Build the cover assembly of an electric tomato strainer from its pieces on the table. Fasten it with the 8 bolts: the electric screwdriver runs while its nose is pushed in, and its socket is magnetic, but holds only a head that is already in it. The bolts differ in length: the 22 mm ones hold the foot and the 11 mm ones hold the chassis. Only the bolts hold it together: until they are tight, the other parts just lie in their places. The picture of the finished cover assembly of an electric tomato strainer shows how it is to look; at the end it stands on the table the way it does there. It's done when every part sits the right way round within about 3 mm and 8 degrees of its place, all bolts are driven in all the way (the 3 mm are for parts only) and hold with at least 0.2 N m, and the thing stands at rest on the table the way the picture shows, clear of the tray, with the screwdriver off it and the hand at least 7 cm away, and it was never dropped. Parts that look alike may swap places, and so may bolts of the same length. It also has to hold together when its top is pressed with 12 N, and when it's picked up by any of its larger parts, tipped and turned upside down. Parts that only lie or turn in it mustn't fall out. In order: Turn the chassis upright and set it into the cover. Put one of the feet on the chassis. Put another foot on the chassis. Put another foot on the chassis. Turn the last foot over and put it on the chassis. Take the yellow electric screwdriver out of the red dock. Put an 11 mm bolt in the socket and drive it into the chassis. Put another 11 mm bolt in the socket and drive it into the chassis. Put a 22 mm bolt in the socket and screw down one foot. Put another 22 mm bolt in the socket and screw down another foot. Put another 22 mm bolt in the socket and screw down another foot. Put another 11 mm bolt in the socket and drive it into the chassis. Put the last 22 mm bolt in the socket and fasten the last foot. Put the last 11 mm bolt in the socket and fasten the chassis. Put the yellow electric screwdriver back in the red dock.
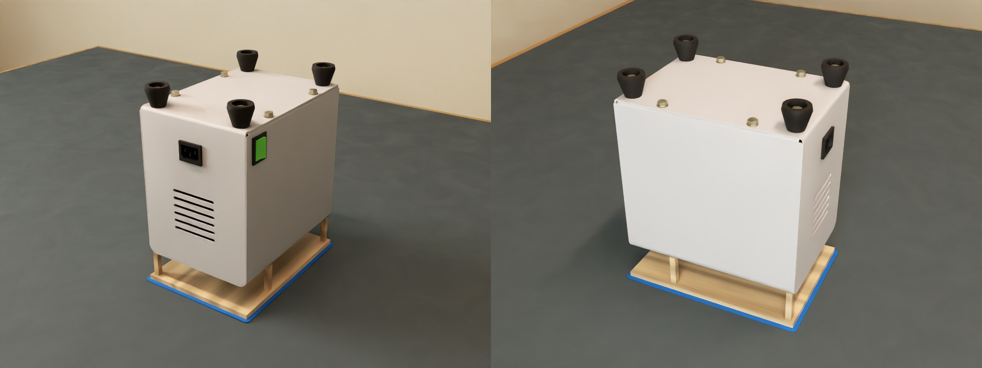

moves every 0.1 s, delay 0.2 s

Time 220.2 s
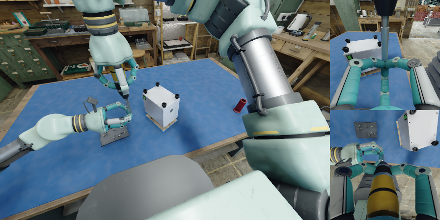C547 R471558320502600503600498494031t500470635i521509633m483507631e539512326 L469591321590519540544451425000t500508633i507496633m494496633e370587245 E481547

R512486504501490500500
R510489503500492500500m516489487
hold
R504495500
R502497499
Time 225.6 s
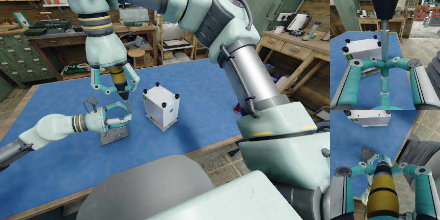C547 R469559319503600498516498401031t500470635i521509633m483507631e534518328 L469591321590519540544451425000t500508633i507495633m494496633e370587245 E481547

R502498499501495500500 Lm505503497
R503498499501488500500
R503497499500487500500
R503497499500491500500
R502496499
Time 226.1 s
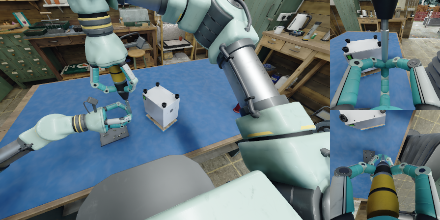C547 R468559319503600499508498400031t500470635i521509633m483507631e534518328 L469591321590519540544451425000t500508633i507496633m494496632e370587245 E481547

hold
hold
hold
hold
hold
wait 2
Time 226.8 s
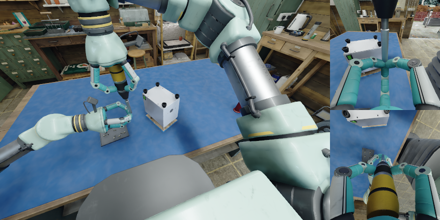C547 R469559319503600498516498401031t500470635i521509633m483507631e534518328 L469591321590519540544451425000t500508633i507496633m494497632e370587245 E481547

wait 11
R501498499
R501499499 Lt500497498i495503497m503502498
Lt500499499i499501499m501501499
Lt500501500i501500500m499500500
Lt500503500i502499500m498499500
Lt500504500i503498500m497498500
R502498499 Lt500505500i504498500m496497500
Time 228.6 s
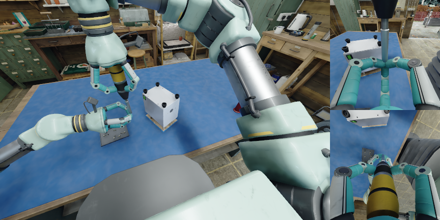C547 R468559319503600498516498401031t500470635i521509633m483507631e534518328 L469591321590519540544451425000t500508633i508496633m494496633e370587245 E481547

Lt500505500i506497499m495497500
hold
hold
Li501500500
Li499500500
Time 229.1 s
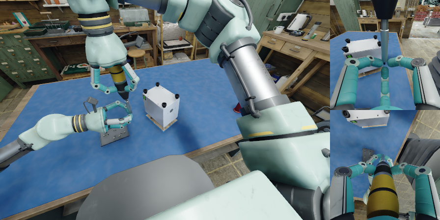C547 R469559319503600499516498401031t500470635i521509633m483507631e534518328 L469591321590519540544451425013t500515633i513493633m488493633e370587245 E481547

R501497499
R501496499
R502493499
R502490500 L501499499
R503484502 L500500498
R505480506 L498501497
R512477518 L494502495
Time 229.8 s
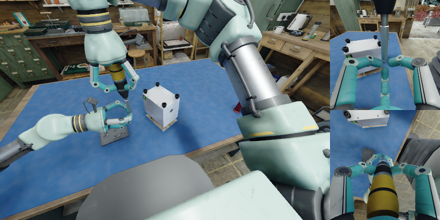C547 R469558319503600499516498401031t500470635i521509633m483507631e534517328 L469591321590519540544451425014t500516633i513492632m487493633e370587245 E481547

R520478531 L488503493
R527483545500502501500 L480505493500500503500
R530491552 L472509494500500507500
R531498557501503500500 L465517500499501517500
R531503558501503500500 L461524507497503527500
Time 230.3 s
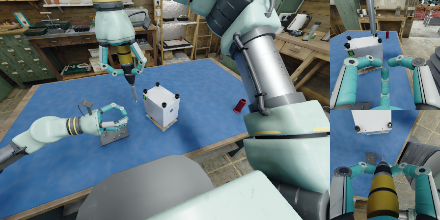C547 R475550331503600498515498401031t500470635i521509633m483507631e539511326 L464593319589520540545451425014t500516633i513492632m487493633e369588241 E481547

R531507558501503500500 L462527513495505535500e495457520
R532510557501503500500 L464528516494506539500
R533513557501503500500 L469527518494507541500
R532516555501503500500 L472528519493508542500
R529519551 L476528520492510541500
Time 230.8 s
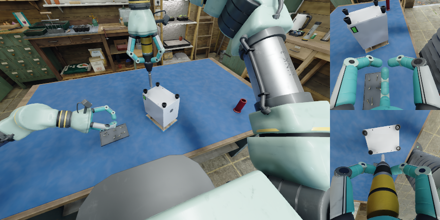C547 R487553355503600498511498401031t500470635i521509633m483507631e547512327 L448605322575557533557469424014t500516633i513492632m487493633e366576242 E481547

R524521543501502500500 L478529522491510541500
R519520532 L479531522489511540500
R514518521 L480533521489511539500
R509513512 L481537520489511536500
R506508505 L483539518490510530500
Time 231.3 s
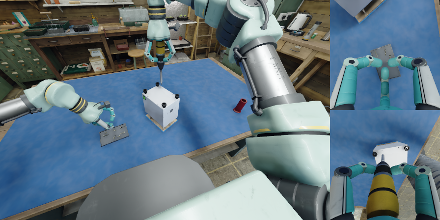C547 R497562375503600498508498400031t500470635i521509633m483507631e548518330 L436619331534593514556492418014t500516633i513492632m487493633e374560262 E481547

L487537514492507521500
L491532509496504512500
L495523504
L497514501500501502500
L499506500
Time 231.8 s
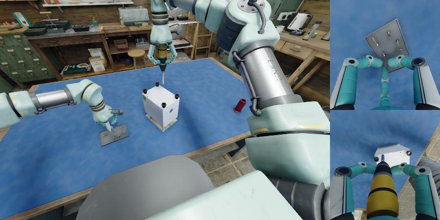C547 R499565377503600499508499400031t500470635i521509633m483507631e548521331 L429635337501600500548500412014t500516633i513492632m487493633e389556280 E481547

R500498498 L500502499
hold
hold
hold
hold
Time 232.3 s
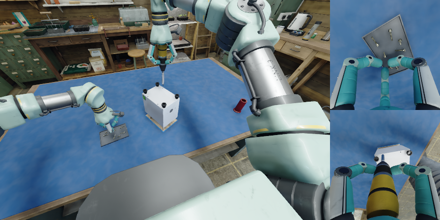C547 R499565377503600499508499400031t500470635i521509633m483507631e549521331 L428638338500600500547500412014t500516633i513492632m487493633e390558281 E481547

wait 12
Rm515490488
hold
R500499497
R500500497t500517491
R500502496
R500503496e497509503
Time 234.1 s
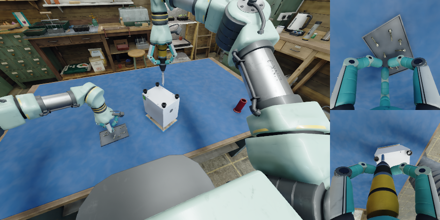C547 R499565377503600499508499400031t500470635i521509633m483507631e549521331 L428638338500600500547500412014t500516633i513492632m487493633e390558281 E481547

R500504496t500516491
R500505496
R500504497
R501504497500500500500
R501505498
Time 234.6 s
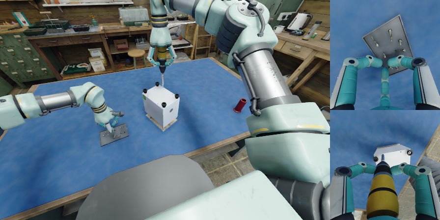C547 R499567376503600499508499400031t500470635i521509633m483507631e550523332 L428638338500600500547500412014t500516633i513492632m487493633e390558281 E481547

R501505498
R501498498
hold
hold
hold
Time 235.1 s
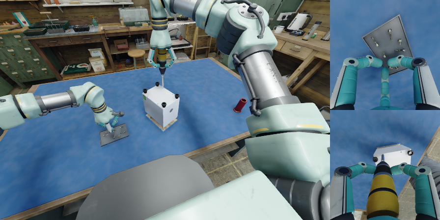C547 R499569376503600499508499400031t500470635i521509633m483507631e550524333 L428637338500600501547500412014t500516633i513492632m487493633e390558281 E481547

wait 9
Ri482487486
hold
hold
hold
hold
hold
hold
R501497498
R500496498
hold
R499497497
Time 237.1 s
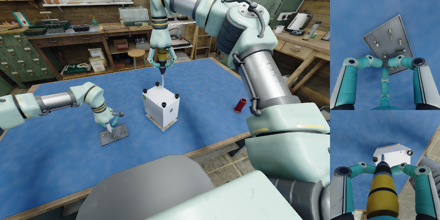C547 R499568376503600499508498400031t500470635i521509633m483507631e550523332 L428638338500600500547500412014t500516633i513492632m487493633e390558281 E481547

R500500497
R500502497
R501503498
R501504498
R501504498
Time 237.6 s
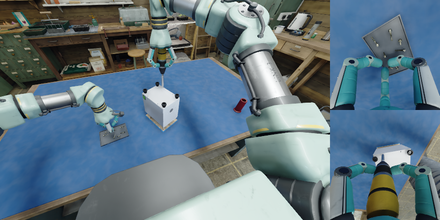C547 R498569376503600499508498400031t500470635i521509633m483507631e550523332 L428638338500600500547500412014t500516633i513492632m487493633e390558281 E481547

R501503498
R500498498
hold
hold
hold
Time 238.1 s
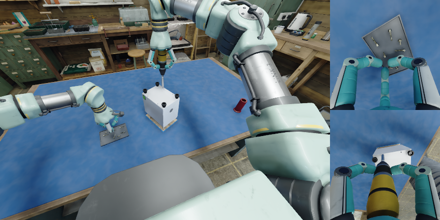C547 R499570376503600499508499400031t500470635i521509633m483507631e551524333 L428637338500600501547500412014t500516633i513492632m487493633e390558281 E481547

R501498498
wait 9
R500500498
R500501498
R500503499
R500506499m514489488
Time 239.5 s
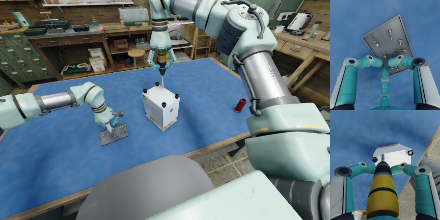C547 R499570376503600499508499400031t500470635i521509633m483507631e551524333 L428638338500600500547500412014t500516633i513492632m487493633e390558281 E481547

R500508499
R501509499
R501510499
R501511499i481488486
R501514500
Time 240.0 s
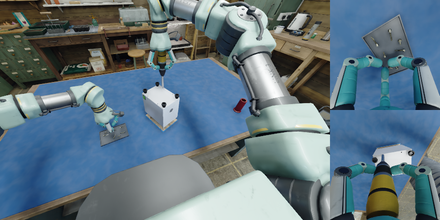C547 R498571376503600499507499400031t500470634i521509633m483507631e551525333 L428638338500600501547500412014t500516633i513492632m487493633e390558282 E481547

R501515500t500517490i478491486m517493489
R501516500
R501517500
R501518500
hold
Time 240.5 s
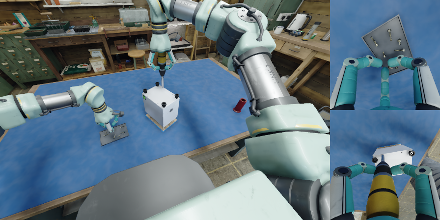C547 R498572377503600500508500400031t500470634i521509632m483507630e551526335 L428637338500600501547500412014t500516633i513492632m487493633e390558283 E481547

hold
hold
hold
hold
hold
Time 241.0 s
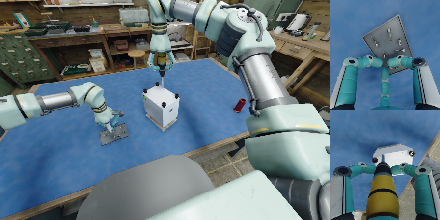C547 R498572377503600501508501400031t500470634i521509632m484507630e551526335 L428638339500600501547500412014t500516633i513492632m487493633e390558283 E481547

hold
hold
hold
hold
hold
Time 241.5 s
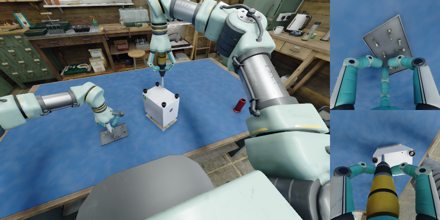C547 R498572377503600501508500400031t500470634i521509632m484507630e551526335 L428638339500600501547500412014t500516633i513492632m487493633e390558283 E481547

hold
hold
hold
hold
hold
